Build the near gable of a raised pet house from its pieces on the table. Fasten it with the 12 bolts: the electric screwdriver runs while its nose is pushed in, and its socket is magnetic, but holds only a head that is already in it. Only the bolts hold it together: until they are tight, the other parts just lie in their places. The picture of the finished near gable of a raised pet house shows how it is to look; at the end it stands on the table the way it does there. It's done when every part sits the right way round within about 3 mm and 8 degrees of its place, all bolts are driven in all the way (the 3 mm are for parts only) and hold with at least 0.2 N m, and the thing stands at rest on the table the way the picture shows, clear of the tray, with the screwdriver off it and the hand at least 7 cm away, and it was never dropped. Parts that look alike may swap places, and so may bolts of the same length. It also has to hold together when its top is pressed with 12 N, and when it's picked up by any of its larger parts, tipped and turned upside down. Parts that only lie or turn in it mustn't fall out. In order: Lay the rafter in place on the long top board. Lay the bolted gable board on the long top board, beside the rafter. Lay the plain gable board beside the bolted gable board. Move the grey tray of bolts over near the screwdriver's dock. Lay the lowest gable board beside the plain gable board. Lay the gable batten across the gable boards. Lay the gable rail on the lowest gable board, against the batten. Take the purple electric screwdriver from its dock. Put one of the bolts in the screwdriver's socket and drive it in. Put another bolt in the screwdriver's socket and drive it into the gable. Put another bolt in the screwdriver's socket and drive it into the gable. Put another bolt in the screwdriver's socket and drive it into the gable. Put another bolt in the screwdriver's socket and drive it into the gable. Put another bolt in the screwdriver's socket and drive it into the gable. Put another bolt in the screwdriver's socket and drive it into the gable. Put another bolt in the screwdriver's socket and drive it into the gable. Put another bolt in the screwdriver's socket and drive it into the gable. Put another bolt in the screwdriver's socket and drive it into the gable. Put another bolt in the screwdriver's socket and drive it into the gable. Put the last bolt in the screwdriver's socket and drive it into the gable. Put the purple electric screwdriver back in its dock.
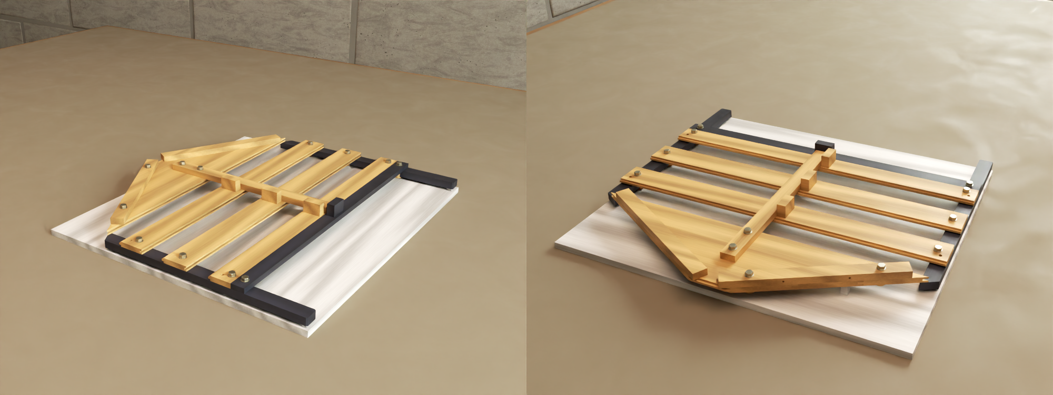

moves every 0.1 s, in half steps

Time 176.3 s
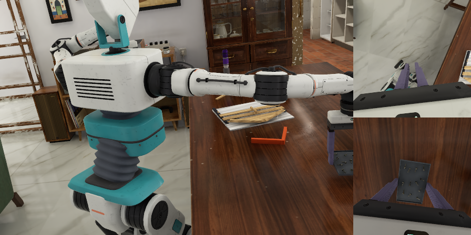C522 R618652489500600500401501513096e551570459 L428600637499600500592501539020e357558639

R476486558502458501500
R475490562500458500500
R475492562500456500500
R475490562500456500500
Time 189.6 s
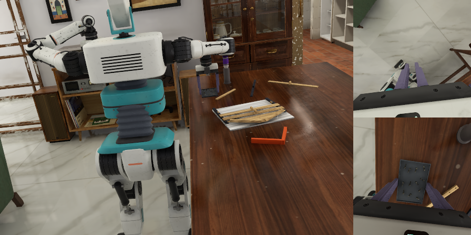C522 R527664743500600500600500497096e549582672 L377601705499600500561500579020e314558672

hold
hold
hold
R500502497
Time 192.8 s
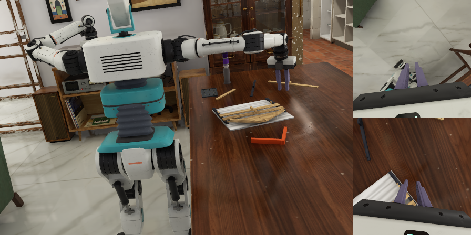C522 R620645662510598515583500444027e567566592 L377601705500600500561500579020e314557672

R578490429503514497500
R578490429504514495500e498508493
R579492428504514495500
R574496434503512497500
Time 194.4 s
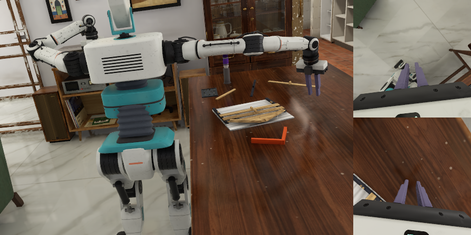C522 R648647641516597517572500431027e568569598 L377600710500600500561500579020e314559676

R500500500 B535500498
B544500498
R501502498 B551500498
R500502500 B557500498
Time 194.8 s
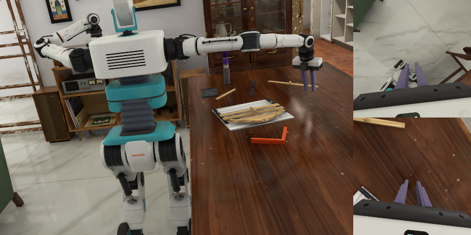C522 R649648660516597517572500431027e568569615 L379601731500600500562500579020e316559695

L502500501 B561500497
R500500497 L503500503 B565500497
L502500501500502500500 B567499497
B568499497
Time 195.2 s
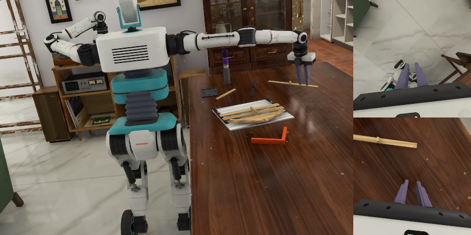C522 R651648686517597517571500430027e570569642 L382601760500600500563500578020e318559724

L500500500 B566500497
B564500497
B560500497
B554500497
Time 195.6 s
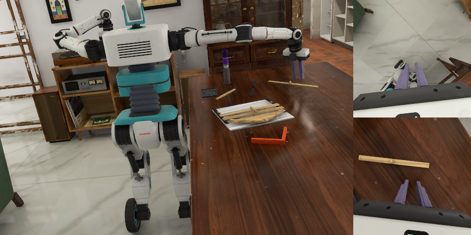C522 R652648712517597516571500429027e571569669 L384601789500600500564500577020e320559754

R500500500 B548500498
R500498500 B540500498
R500500503 L498500499 B532500498
L498498496500498500500 B522500499
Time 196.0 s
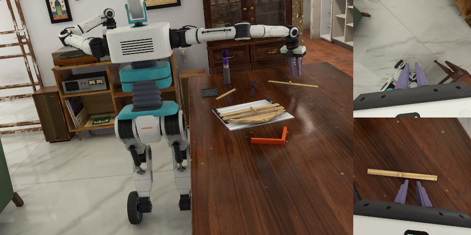C522 R654648728517597516570500429027e572569687 L386601805500600500564501577020e322559773

R500500500 L498498496 B513500500
R499498504 L497498497
hold
hold
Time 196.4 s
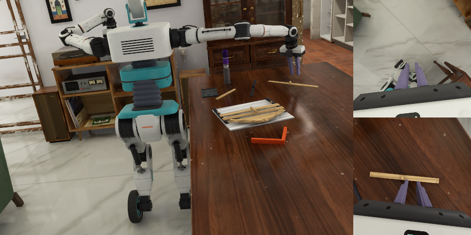C522 R654647730517597516570500429027e573569691 L385600807500600500564501577020e322559776

hold
hold
hold
hold
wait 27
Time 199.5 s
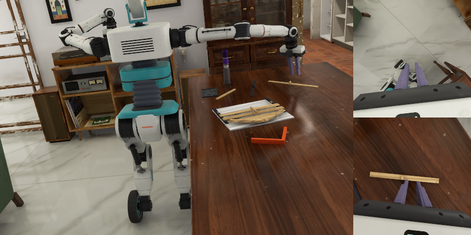C522 R654647730517597516570500429027e573569691 L386600807500600500564501577020e322559776

R496512512500498500500
R487526528
R481536539500496500500
R480542540500494500500
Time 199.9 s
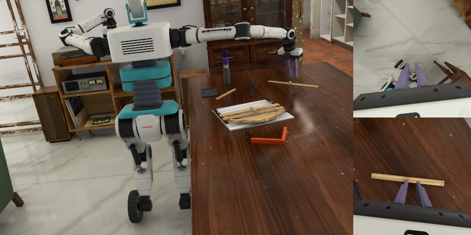C522 R651652736517597517572500430027e573570692 L386600807500600500564501577020e322559776

R485540534
R492530522500498500500
R500524510
R502524507
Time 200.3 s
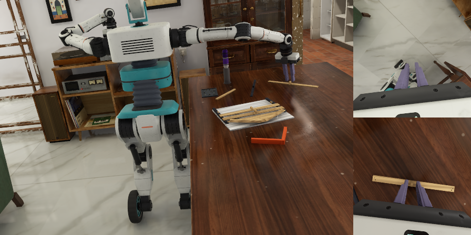C522 R649660741516597517573500432027e574571695 L386600807500600500564501577020e322559776

R502518504
hold
hold
R501500498500500500473
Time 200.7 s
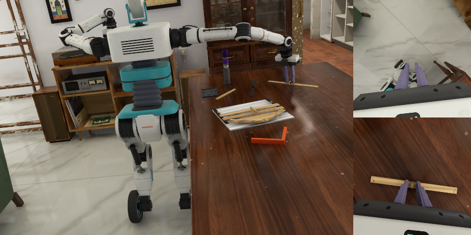C522 R649662741516597517573500432027e575571696 L386600807500600500564501577020e322559776

hold
hold
hold
hold
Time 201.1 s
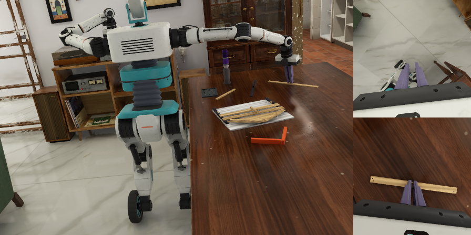C522 R650662741516597517573500432007e575571696 L386600807500600500564501577020e322559776

hold
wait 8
R499486502
R499468502
R498452499
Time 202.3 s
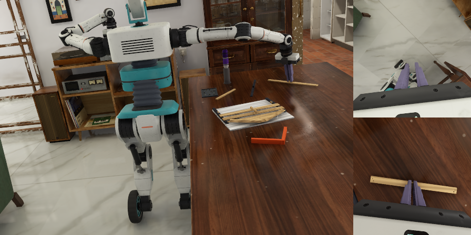C522 R649659742516597517573500432007e574571695 L386600807499600500564501577020e322559776

R498444499
R498448499
R500460500e496500492
R503476500 Le500500500
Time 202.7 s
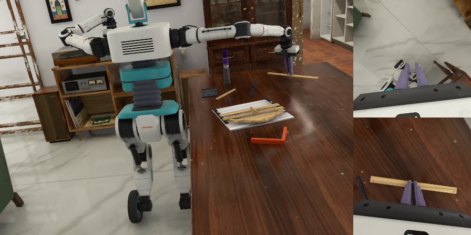C522 R649648741516597517573500432007e573569692 L386601807500600500564500577020e322559776

R502490501e500504500
Le498494499
Re500506497
hold
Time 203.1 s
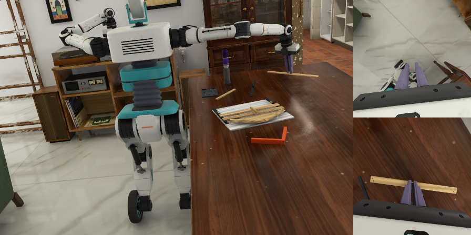C522 R649646741516597517573500432007e573568692 L386600807500600500564500577020e322558776

hold
hold
R500500497 B500500497
R503500487500502500500 L506500502500502500500 B500500489
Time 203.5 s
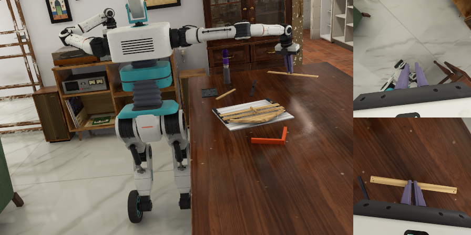C522 R649647741516597517573500432007e573569692 L386600807500600500564501577020e322559776

R505500465500504500500 L516500508500504500500 B500500478
R507500444500508500500 L527500514500508500500 B500500467
R506500433500510500500 L533500514500510500500 B500500456
R503500430500510500500 L534500512500510500500 B500500446
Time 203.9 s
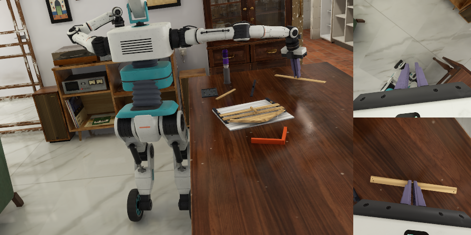C522 R652647710519597514562499422007e569568674 L401600814500600500575501567020e333558791

R499500432502508501500 L534500509500508500500 B500500438
R495500439502508501500e483506476 L531500507500508500500 B500500432
R492500452500506500500 L526500506502506501500 B500500428
R492500462498504499500 L520500504502506501500 B500500425
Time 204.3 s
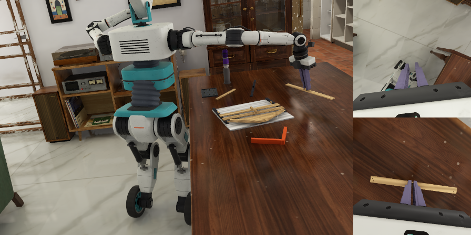C522 R645647654521597509539500408007e555569644 L430600820499600500589501545020e359557813

R493500471498504499500 L514500501501504498500 B500500423
R494500482500504500500 L508500499 B500500423
R497500495 B500500426
R504500508 L497500500 B500500431
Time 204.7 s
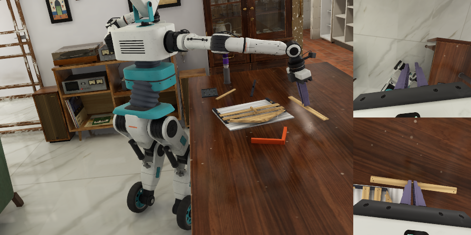C522 R624647603523597503515500401007e535568618 L458600818499600500598501521020e388557829

R510500519500496500500 L490500502500498500500 B500500436
R517498527499494502500 L483500505500496500500 B500500443
R523498535499494502500 L478500505500494500500 B500500452
R532500544500494500500 L472500509500494500500 B500500463
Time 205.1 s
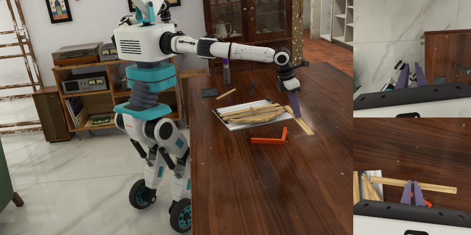C522 R607647577523597500500500400007e521568603 L474600814499600500600501506020e406558836

R536500547500492500500 L470500512500492500500 B500500474
R541500554500490500500e527506511 L467500512500490500500 B500500485
R544500557498490499500 L464500512500490500500
R540500553498492499500 L466500511500492500500
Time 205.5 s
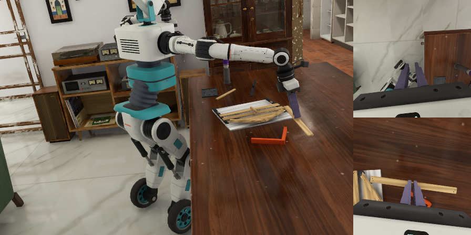C522 R609647580524597500502500400007e521569601 L473600815499600500600500508020e406558838

R530500540500494500500 L475502508500494500500
R516498521 L487500503500496500500
R505500507
L497500500
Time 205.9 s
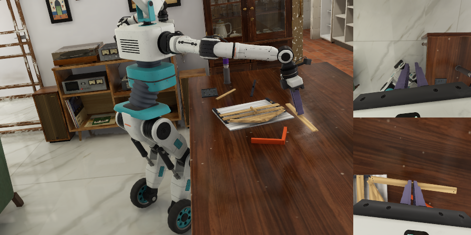C522 R613647586523597501505500400007e524569603 L469600816500600500599500511020e402559838

R500500503
R502500501500498500500
hold
R500500500
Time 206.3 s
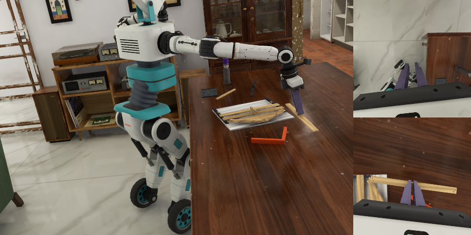C522 R613647586523597501506500400007e524569603 L469600816500600500599500511020e401559838

R500500500
hold
hold
R491500514500508500500
R479500535500520500500
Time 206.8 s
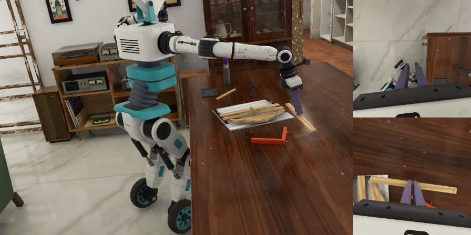C522 R612647588524597500501500400007e523568603 L469600816499600500599500511020e402559838

R463498558500534500500
R454496579500544500500
R449496588502550501500e465478489
R449496588503552503500
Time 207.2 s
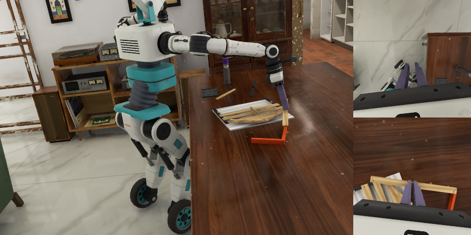C522 R602646605523597492468499405007e514563599 L469601816499600500599501511020e402559838

R447496588502552501500
R444498588502552501500e497490500
R445498590502552501500
R448498592502552501500
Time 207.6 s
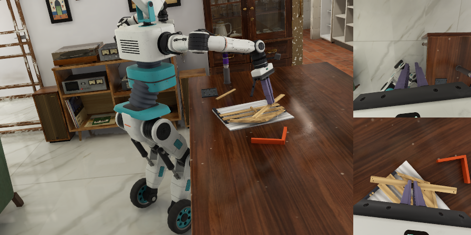C522 R590645624518597484434500425007e513560599 L469600816500600500599500511020e402559838

R448500592502554501500
R448500589502554501500e540516512
R445500590503552503500
R447500591502552501500
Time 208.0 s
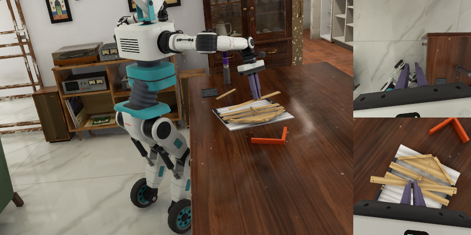C522 R578645644511597479410501456007e521562602 L469600816499600500599500511020e401558838

R452506582500548503500
R460508568502540501500
R475518544502526501500
R488530521500512500500
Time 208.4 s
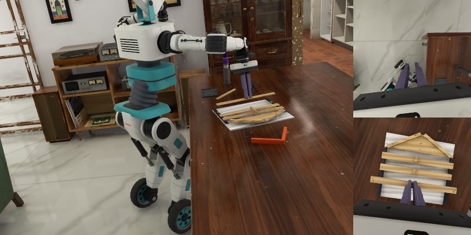C522 R570648656505597477402500480007e531565608 L469600816500600500599500511020e401558838

R495526506
hold
R500500500
hold
hold
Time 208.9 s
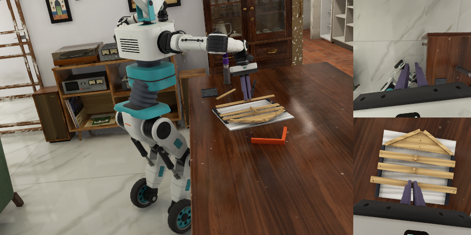C522 R570650657505597477402500481007e533566608 L469600816500600500599500511020e401558838

hold
hold
hold
R500500500500502500500
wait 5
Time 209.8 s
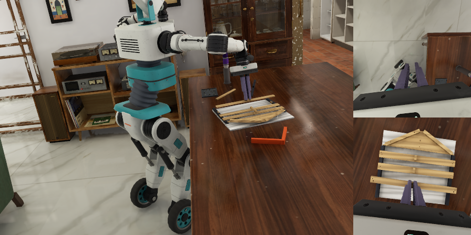C522 R570650657505597477402500481007e533566608 L469600816500600500599500511020e401558838

R500504500
R500508497
R499512494500498500500
R499512494
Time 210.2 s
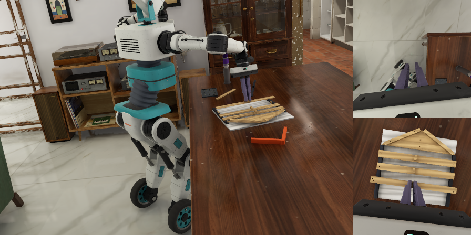C522 R570652656505597477402500481007e533566608 L469600816500600500599500511020e401558838

R501510496
R500510497
R500510497
R500510497
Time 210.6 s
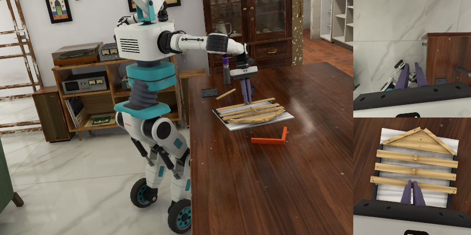C522 R570655655505597477402500481007e533566608 L469600816500600500599500511020e401558838

R501510498
R501510498
R501510498
R500508500
